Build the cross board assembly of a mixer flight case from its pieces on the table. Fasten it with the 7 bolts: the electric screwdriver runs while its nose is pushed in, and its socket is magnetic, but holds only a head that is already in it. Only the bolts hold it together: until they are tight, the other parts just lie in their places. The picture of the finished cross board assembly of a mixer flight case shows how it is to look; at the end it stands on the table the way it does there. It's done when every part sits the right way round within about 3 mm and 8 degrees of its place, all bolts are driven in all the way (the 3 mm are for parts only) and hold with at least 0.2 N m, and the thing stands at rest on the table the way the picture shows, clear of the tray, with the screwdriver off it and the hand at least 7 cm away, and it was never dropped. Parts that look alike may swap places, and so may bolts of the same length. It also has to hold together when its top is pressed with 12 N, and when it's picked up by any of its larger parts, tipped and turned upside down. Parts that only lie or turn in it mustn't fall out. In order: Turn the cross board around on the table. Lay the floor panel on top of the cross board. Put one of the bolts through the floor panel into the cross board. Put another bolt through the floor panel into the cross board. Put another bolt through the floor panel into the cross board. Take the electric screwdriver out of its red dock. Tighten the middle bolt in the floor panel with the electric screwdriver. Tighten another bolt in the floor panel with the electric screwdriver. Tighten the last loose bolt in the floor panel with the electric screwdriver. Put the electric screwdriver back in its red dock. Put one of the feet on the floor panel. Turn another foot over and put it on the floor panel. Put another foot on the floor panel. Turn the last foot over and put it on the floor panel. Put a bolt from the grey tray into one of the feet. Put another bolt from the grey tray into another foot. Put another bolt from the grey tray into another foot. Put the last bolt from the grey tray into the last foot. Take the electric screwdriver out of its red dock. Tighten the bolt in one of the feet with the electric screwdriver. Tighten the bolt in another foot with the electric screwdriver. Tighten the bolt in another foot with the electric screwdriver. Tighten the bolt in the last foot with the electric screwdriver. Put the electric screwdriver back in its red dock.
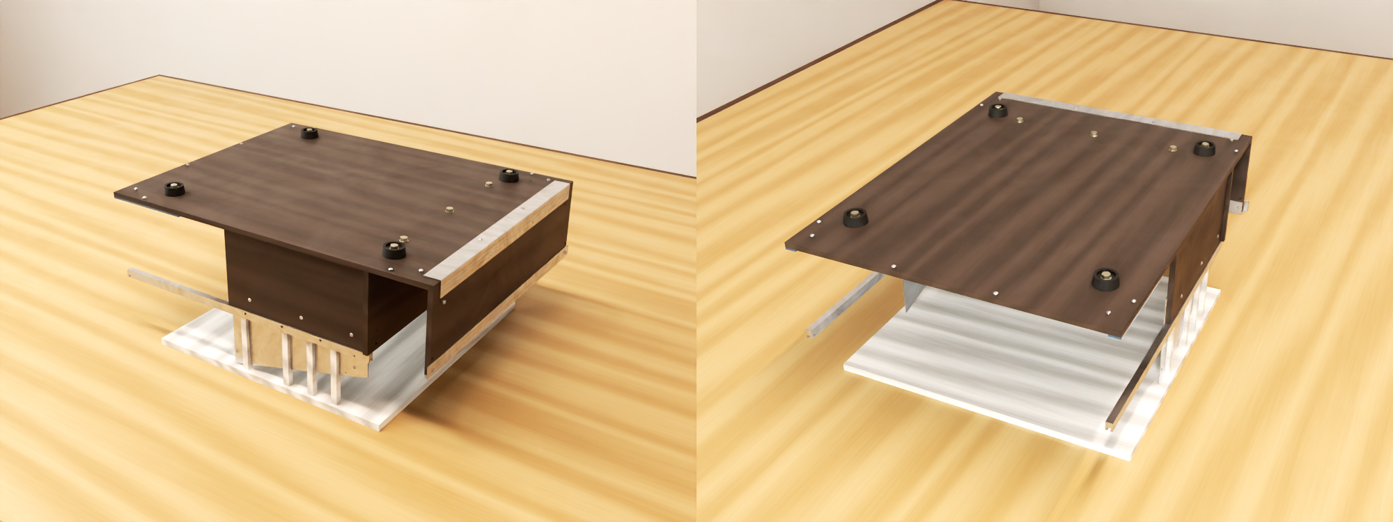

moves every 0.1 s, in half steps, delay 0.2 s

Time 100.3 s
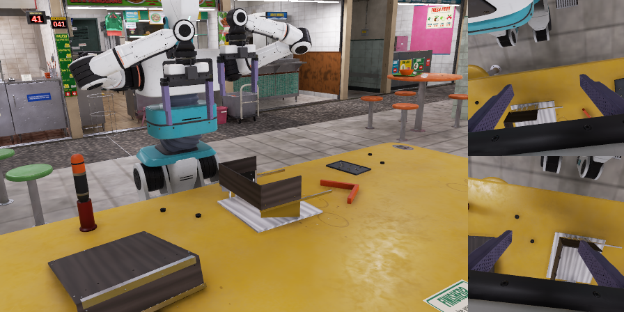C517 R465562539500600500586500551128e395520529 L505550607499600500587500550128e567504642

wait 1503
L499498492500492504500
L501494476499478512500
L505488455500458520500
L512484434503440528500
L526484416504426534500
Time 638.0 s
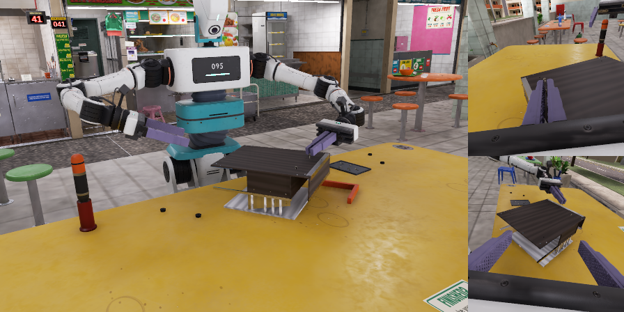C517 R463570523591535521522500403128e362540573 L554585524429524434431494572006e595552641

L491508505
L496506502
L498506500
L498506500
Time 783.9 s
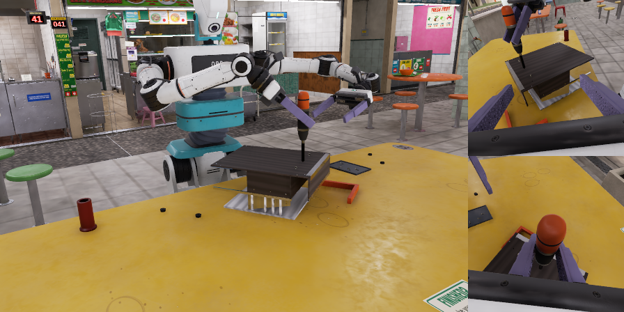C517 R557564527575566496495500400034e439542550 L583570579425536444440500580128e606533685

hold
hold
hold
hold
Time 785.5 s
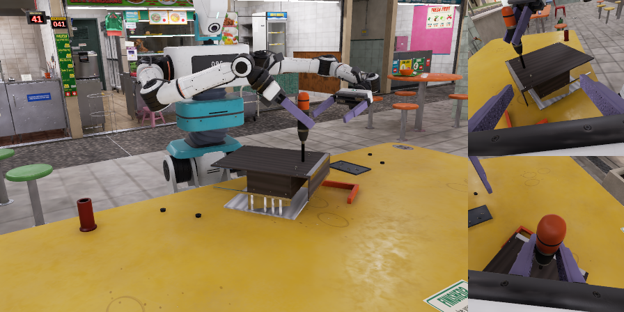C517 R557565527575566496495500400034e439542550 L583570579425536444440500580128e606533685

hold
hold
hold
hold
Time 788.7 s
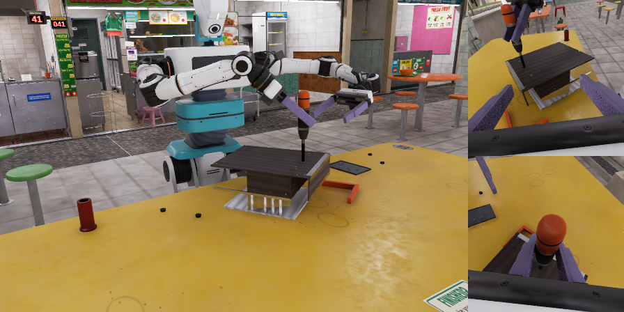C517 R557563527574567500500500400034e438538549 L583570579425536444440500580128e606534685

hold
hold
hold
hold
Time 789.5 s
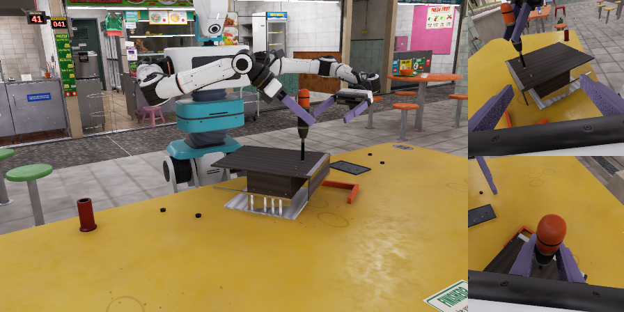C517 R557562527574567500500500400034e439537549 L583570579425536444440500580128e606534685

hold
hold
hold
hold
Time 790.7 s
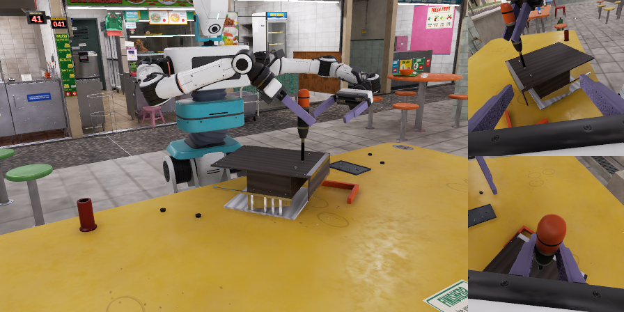C517 R557562527574567500500500400034e439537549 L583570579425536444440500580128e606534685

hold
hold
hold
hold
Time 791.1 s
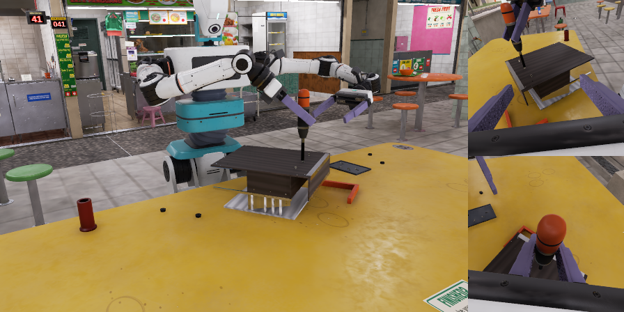C517 R557562527574567500500500400034e439537549 L583570579425536444440500580128e606534685

hold
hold
hold
hold
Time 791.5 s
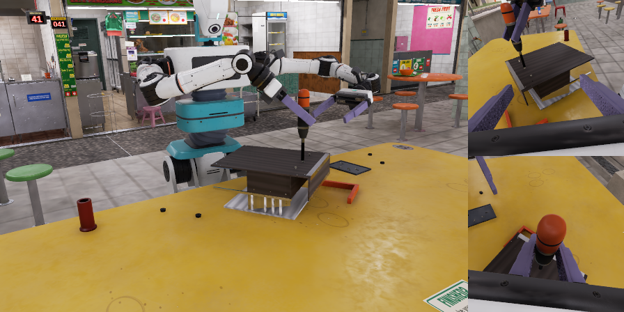C517 R557562527574567500500500400034e439537549 L583570579425536444440500580128e606534685

hold
hold
hold
hold
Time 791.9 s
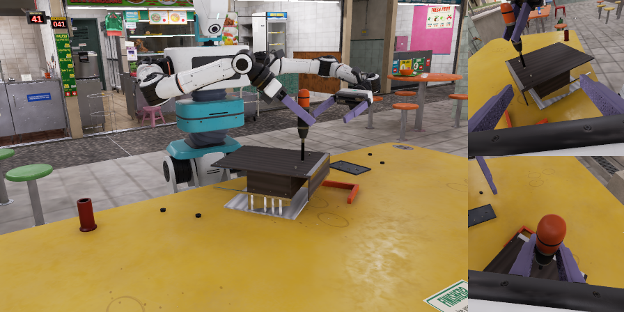C517 R557562527574567500500500400034e439537549 L583570579425536444440500580128e606534685

hold
hold
hold
hold
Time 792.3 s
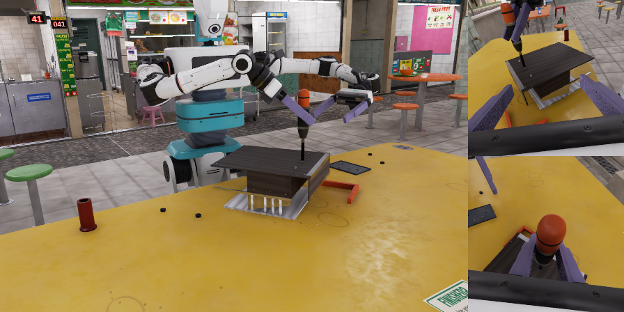C517 R557562527574567500500500400034e439537549 L583570579425536444440500580128e606534685

hold
hold
hold
hold
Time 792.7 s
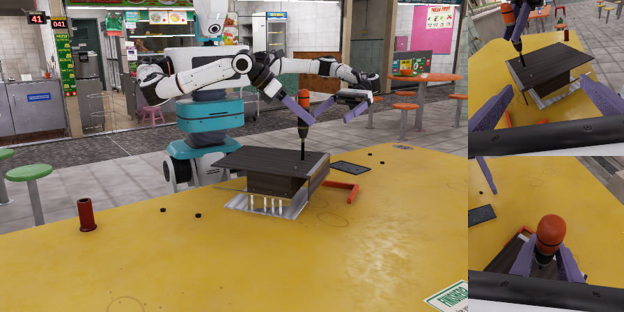C517 R557562527574567500500500400034e439537549 L583570579425536444440500580128e606534685

hold
hold
hold
hold
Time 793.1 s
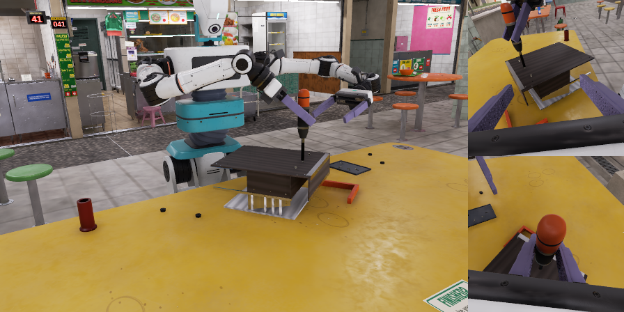C517 R557562527574567500500500400034e439537549 L583570579425536444440500580128e606534685

hold
hold
hold
hold
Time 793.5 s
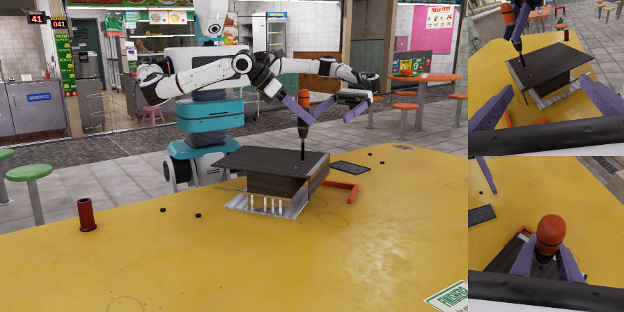C517 R557562527574567500500500400034e439537549 L583570579425536444440500580128e606534685

hold
hold
hold
R500494500
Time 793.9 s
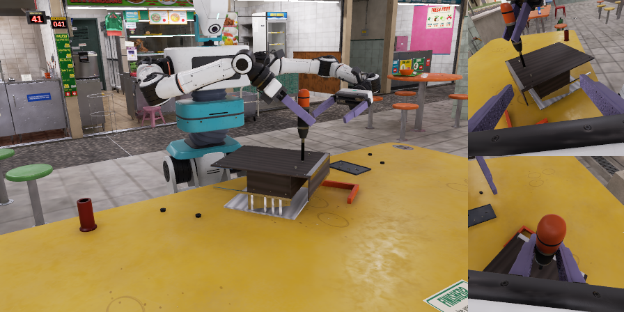C517 R557562527574567500500500400034e439537549 L583570579425536444440500580128e606534685

R500486502
R503478508
R513476525
R523478540500502500500
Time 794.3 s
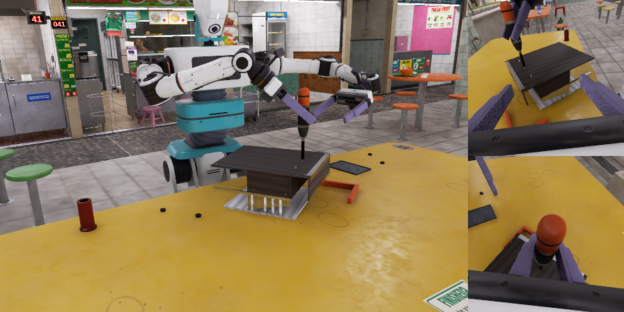C517 R557561527574567500500500400034e439537549 L583570579425536444440500580128e606534685

R528486549500504500500
R528492549500504500500
R523494538500504500500
R517496526
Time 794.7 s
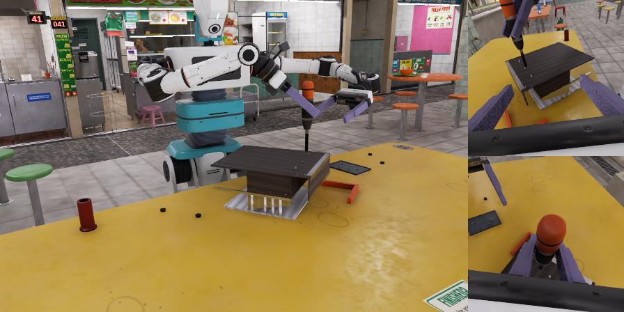C517 R562558536574567499498500400034e442534550 L583570579425536444440500580128e606534685

R512498519500502500500
R510498515
R507496511
R505496507
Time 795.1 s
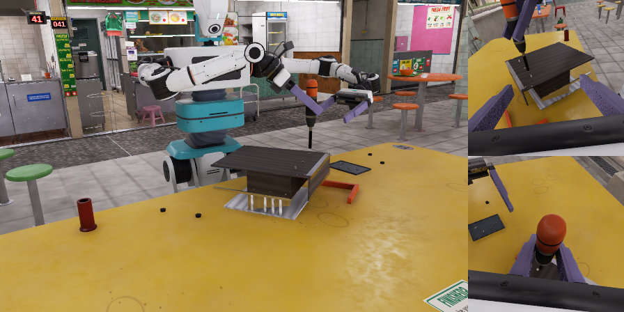C517 R566557541574567497496500400034e445533551 L583570579425536444440500580128e606534685

R502498504
R500498502
hold
R500498500500502500500
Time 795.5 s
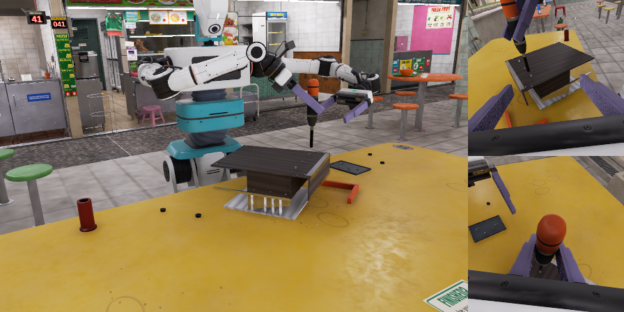C517 R567557543574567497496500400034e446533551 L583570579425536444440500580128e606534685

hold
hold
hold
hold
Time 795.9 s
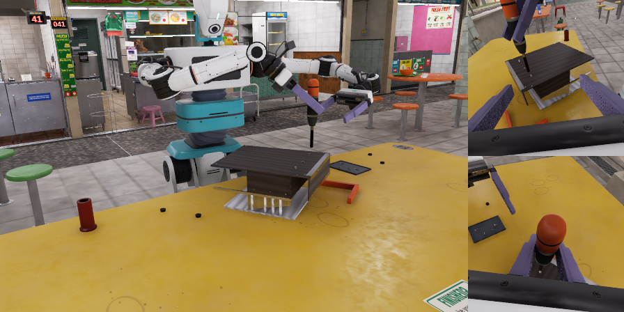C517 R567557543574567496495500400034e446533551 L583570579425536444440500580128e606534685

hold
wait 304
R500500500
R500508498501500506500
R499518494503500512500
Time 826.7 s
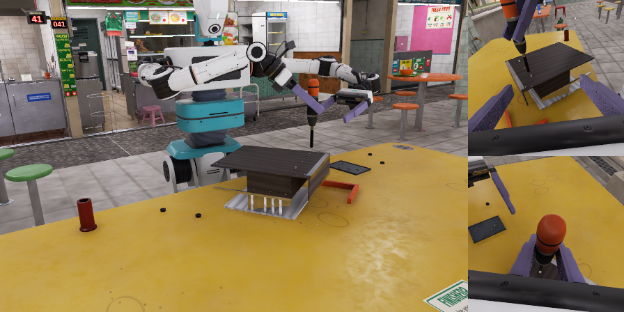C517 R567557543574567496495500400034e446533551 L583570579425536444440500580128e606534685

R500518496503500510500
R498514500
R498510500
R498508500
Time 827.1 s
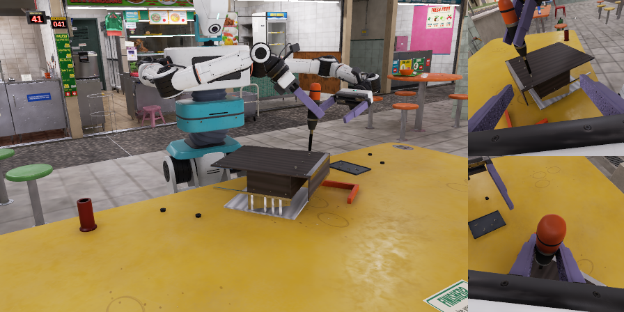C517 R567561542570572498495502400034e449532552 L583570579425536444440500580128e606534685

hold
R500502500
R500502498
R498502500
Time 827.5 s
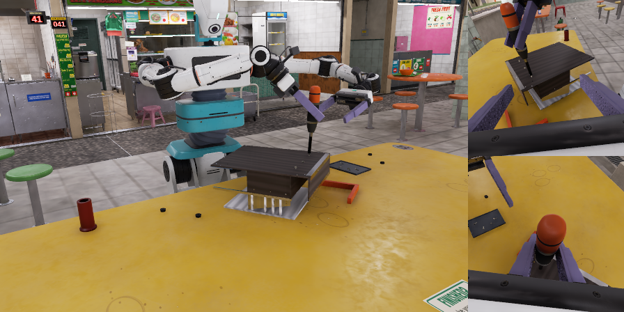C517 R567562542570572498495502400034e448533552 L583570579425536444440500580128e606534685

R498502500
hold
R498500500500500502500
hold
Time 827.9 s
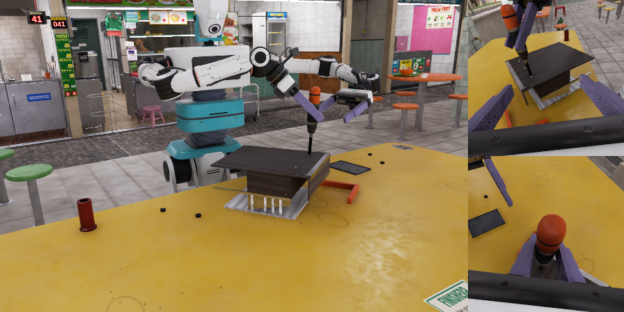C517 R567563542570571498495502400034e448534552 L583570579425536444440500580128e606534685

hold
hold
hold
R498502500
R498506500
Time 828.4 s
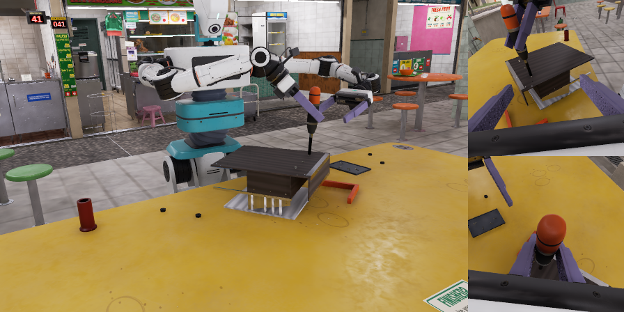C517 R567563542570572498495502400034e448534552 L583570579425536444440500580128e606534685

R498510500
R498512500
R498512500
R500512500
